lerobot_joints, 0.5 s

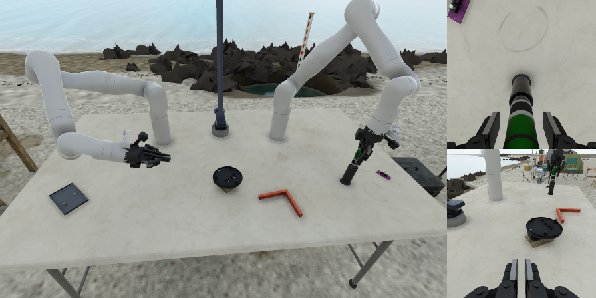R joints -58 65 -56 101 -9 67 120, 408 -261 170, -24 88 -41, 97 26 0, 8. L joints -47 32 -24 97 13 57 139, 442 551 155, -3 -5 -100, 86 -50 0, 52. Camera 1085 -98 741, -78 9 -62, 9 100 2
{"right_j1.pos": -58.3, "right_j2.pos": 64.6, "right_j3.pos": -56.3, "right_j4.pos": 101.2, "right_j5.pos": -9.4, "right_j6.pos": 66.7, "right_j7.pos": 119.6, "right_grip.pos": 9, "left_j1.pos": -47.4, "left_j2.pos": 31.7, "left_j3.pos": -24.2, "left_j4.pos": 97.3, "left_j5.pos": 13.0, "left_j6.pos": 56.5, "left_j7.pos": 138.9, "left_grip.pos": 61}

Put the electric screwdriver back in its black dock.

{"right_j1.pos": -58.3, "right_j2.pos": 64.6, "right_j3.pos": -56.3, "right_j4.pos": 101.2, "right_j5.pos": -9.4, "right_j6.pos": 66.7, "right_j7.pos": 119.5, "right_grip.pos": 11, "left_j1.pos": -47.8, "left_j2.pos": 30.5, "left_j3.pos": -24.6, "left_j4.pos": 96.1, "left_j5.pos": 12.3, "left_j6.pos": 59.0, "left_j7.pos": 139.4, "left_grip.pos": 61}
